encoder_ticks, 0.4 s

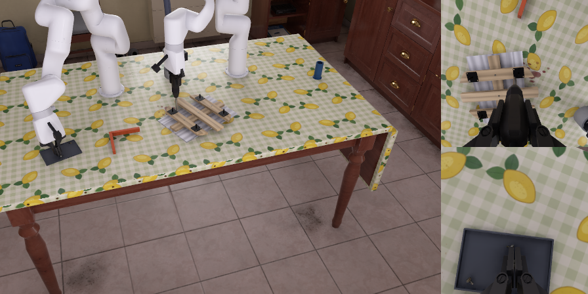R joints -31 21 -5 128 46 27 -99, 481 -602 791, 32 13 -94, 39 -92 1, 2. L joints 28 7 26 114 -4 58 -14, 363 -71 963, 2 -2 -100, -94 -34 -1, 31. Camera 1942 -414 1961, -72 25 -65, 31 95 3
1694,2292,1995,3506,2569,2350,919,2,2366,2126,2345,3346,2004,2707,1886,31

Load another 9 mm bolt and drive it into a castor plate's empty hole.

1693,2294,1996,3506,2570,2349,917,0,2367,2125,2346,3341,2006,2714,1885,0
